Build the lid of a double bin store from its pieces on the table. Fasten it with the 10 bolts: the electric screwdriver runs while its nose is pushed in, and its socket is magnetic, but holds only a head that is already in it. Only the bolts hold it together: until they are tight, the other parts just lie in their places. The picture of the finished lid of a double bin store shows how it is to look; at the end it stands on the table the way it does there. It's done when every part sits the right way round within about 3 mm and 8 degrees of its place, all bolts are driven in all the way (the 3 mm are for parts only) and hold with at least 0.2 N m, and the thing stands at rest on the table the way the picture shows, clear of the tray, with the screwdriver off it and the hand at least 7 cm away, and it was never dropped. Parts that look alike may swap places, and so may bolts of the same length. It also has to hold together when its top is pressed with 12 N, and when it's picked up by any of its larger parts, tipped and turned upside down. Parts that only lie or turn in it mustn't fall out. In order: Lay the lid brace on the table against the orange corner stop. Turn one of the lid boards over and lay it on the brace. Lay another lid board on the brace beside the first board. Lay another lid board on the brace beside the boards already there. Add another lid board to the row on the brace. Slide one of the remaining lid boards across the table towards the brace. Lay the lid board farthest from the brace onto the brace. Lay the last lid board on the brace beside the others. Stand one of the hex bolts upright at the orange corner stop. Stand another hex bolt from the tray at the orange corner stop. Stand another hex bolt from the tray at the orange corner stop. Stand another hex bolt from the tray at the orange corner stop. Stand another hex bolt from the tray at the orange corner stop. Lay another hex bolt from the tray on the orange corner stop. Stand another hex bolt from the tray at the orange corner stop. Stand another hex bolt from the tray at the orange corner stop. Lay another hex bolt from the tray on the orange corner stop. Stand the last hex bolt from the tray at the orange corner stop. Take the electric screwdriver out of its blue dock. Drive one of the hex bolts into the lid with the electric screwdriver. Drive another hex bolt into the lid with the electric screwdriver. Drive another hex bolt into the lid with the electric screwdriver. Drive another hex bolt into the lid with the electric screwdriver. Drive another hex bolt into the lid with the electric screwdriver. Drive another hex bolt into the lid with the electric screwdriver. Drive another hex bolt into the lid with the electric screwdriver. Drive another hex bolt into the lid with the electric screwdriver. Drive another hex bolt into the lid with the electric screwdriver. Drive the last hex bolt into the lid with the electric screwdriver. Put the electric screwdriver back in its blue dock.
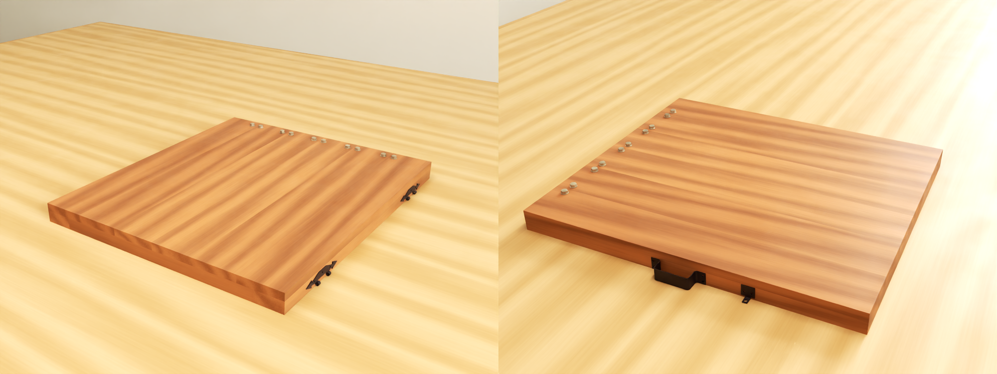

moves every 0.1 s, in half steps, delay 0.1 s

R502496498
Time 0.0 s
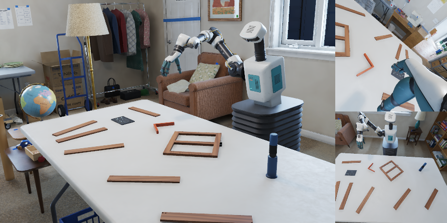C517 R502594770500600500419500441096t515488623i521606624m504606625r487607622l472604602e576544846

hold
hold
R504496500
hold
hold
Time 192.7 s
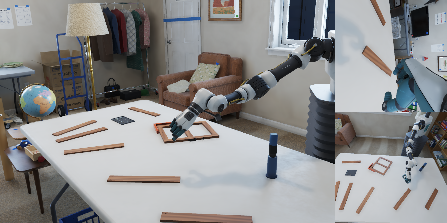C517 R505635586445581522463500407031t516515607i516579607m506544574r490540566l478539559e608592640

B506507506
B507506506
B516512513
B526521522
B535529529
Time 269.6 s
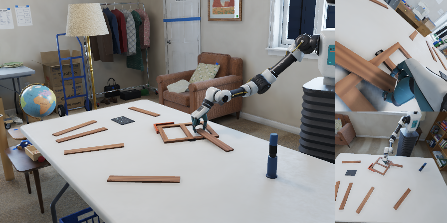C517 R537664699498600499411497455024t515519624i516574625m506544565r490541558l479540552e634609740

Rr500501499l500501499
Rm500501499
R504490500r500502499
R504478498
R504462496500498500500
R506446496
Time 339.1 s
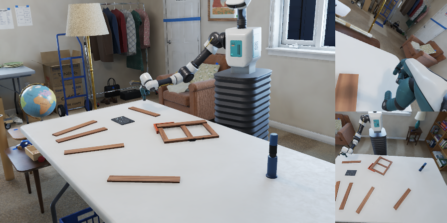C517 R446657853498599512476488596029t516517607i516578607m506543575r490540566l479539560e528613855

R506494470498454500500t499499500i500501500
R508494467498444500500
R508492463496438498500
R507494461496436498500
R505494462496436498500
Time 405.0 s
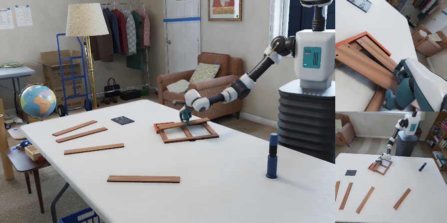C517 R517663719500600500470500595025t516520607i516575607m506545563r490543556l478542551e600613726

R502496500
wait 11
Ri502489497
hold
hold
hold
hold
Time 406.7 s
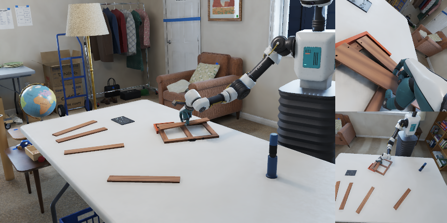C517 R517663719500600500470500595025t516520607i517575607m506545563r490543556l478542551e600613726

hold
hold
hold
hold
hold
hold
hold
hold
hold
hold
hold
hold
hold
hold
hold
hold
hold
hold
hold
hold
hold
hold
hold
hold
hold
hold
hold
hold
hold
hold
hold
hold
hold
hold
hold
hold
hold
hold
hold
hold
hold
hold
hold
hold
hold
hold
hold
hold
hold
hold
hold
hold
hold
hold
hold
hold
hold
hold
Rt501510497
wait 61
R502496500498500502500
R504498500496500504500
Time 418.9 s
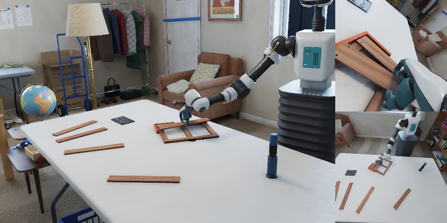C517 R517663719500600500470500595025t517520607i517574607m506545563r490543556l478542551e600613726

R506502500494500504500
R508508497494500504500
R506512498494500504500
R504514498
R502510500
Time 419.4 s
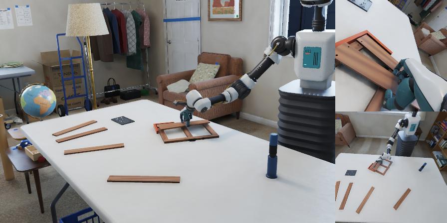C517 R517666718497600496469503595025t517520607i517574607m506545563r490543556l478542551e602614729

R502506500
R502502502
hold
R502498504
hold
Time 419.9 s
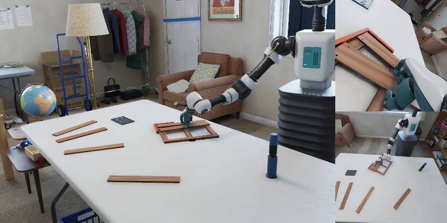C517 R517668719497600496469503595025t517520607i517574607m506545563r490543556l478542551e602614728

hold
Rt500512497i501488496
R502498502
hold
hold
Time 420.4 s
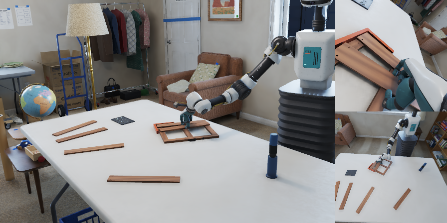C517 R517668719496600496469503595024t516520607i516574607m506545563r489543556l479542551e602614728

hold
hold
hold
Rt501513496
hold
hold
hold
hold
hold
hold
hold
hold
hold
hold
Rt500513496
hold
hold
hold
hold
hold
hold
hold
hold
hold
hold
hold
hold
hold
hold
hold
hold
hold
Ri502489496
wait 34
Rt499510497i501491497
Rt500504499i501496499
Rt500499500i500501500
Rt499497500i500503500
Rt498496500i499504500
Rt499497500
Rt501499500
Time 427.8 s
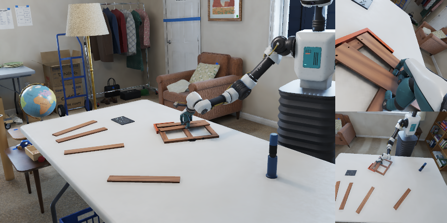C517 R517668719496600496470503595029t515516607i516576607m506545563r489543556l478542551e602614728

hold
Rt501500500
R502494500504500502500i500501500
R502494500510500501500
R500492498514500501500
R498492496514500501500m500499505r500498504l500498504
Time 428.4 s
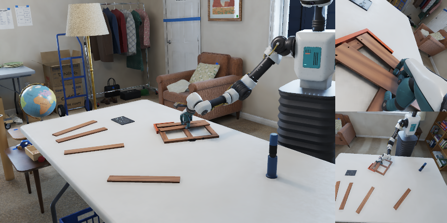C517 R517668719496600501470497595030t517516607i516578607m506545563r489543556l479542551e602615725

R500494496516500501500m500499507r501498506
R500494498514500501500m500498507r501498506l500499504
R502494502510504501500m500500506r500499506l500499505
R501494508504506502500m500500505
R501496514502508500500t499501500r500500503l500499504
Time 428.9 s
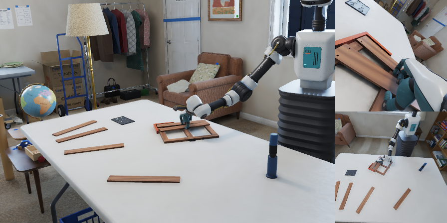C517 R516667720496599511472488595030t517516607i516578607m506543572r490540564l479539558e601615720

R499496516500508500500
R499496516500510500500
R499494516500510500500
R499494514500508500500
R499496512500506500500
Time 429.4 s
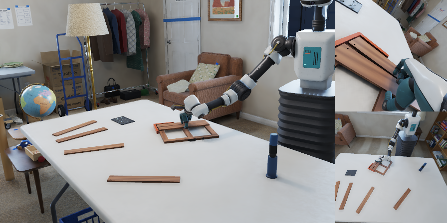C517 R515667724497599512479488597029t516517607i516578607m506543574r490540565l479539560e599613719

R501496508
hold
hold
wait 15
R504494498
R506492494
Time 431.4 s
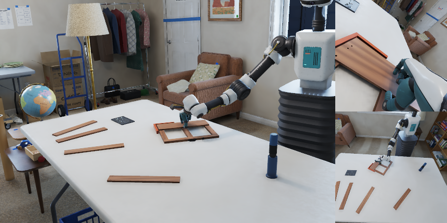C517 R515667724497599512480488597029t516517607i516578607m506543574r490540566l479539560e599612719

R505486490
R507482487
R505474486
R505470486
R503466488
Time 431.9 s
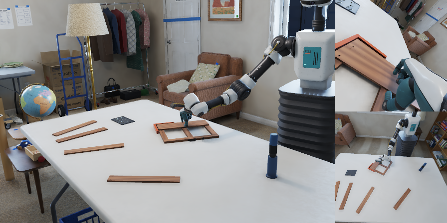C517 R516663721497599512480488597029t516517607i516578607m506543574r490540566l479539560e599612719

R503466490
R503470492
R504476496
hold
hold
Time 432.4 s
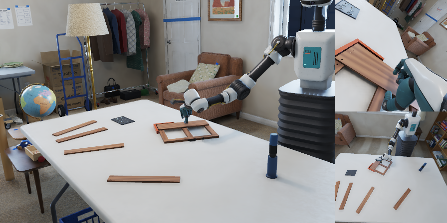C517 R516657719497599512480488597029t516517607i516578607m506543574r490540566l479539560e598612719

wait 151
R502492498
R494480494500498500500
R483468487500492498500
R473456482500480496500
R464450474501464492500t500499500i500501500
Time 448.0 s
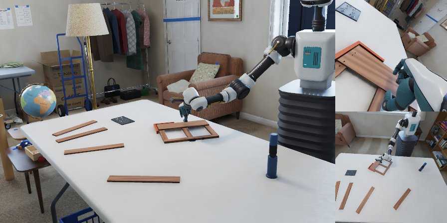C517 R514654718498599511477488597029t516517607i516578607m506543574r490540566l479539560e596610717

R458446473503450488500
R456444473505442486500
R454444473505438486500
R458448473507438486500
R458448473509436487500
